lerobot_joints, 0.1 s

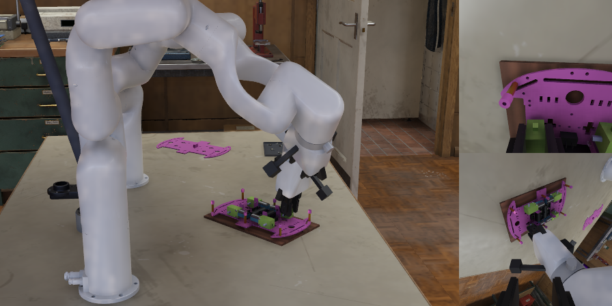R joints 2 -3 -11 128 50 73 117, 481 -233 235, 1 75 -66, -50 58 64, 34. L joints 43 38 0 90 -8 64 0, 491 -32 57, -7 23 -97, -73 -68 -11, 18. Camera 208 -1636 709, 8 95 -30, 100 -8 0
{"right_j1.pos": 2.1, "right_j2.pos": -3.3, "right_j3.pos": -11.3, "right_j4.pos": 128.5, "right_j5.pos": 49.6, "right_j6.pos": 73.0, "right_j7.pos": 117.2, "right_grip.pos": 38, "left_j1.pos": 42.8, "left_j2.pos": 38.2, "left_j3.pos": -0.2, "left_j4.pos": 90.2, "left_j5.pos": -7.6, "left_j6.pos": 63.7, "left_j7.pos": 0.4, "left_grip.pos": 20}

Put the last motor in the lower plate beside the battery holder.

{"right_j1.pos": 2.1, "right_j2.pos": -3.3, "right_j3.pos": -11.3, "right_j4.pos": 128.5, "right_j5.pos": 49.6, "right_j6.pos": 73.0, "right_j7.pos": 117.3, "right_grip.pos": 38, "left_j1.pos": 40.2, "left_j2.pos": 40.6, "left_j3.pos": 1.2, "left_j4.pos": 86.5, "left_j5.pos": -4.6, "left_j6.pos": 67.1, "left_j7.pos": -3.3, "left_grip.pos": 10}
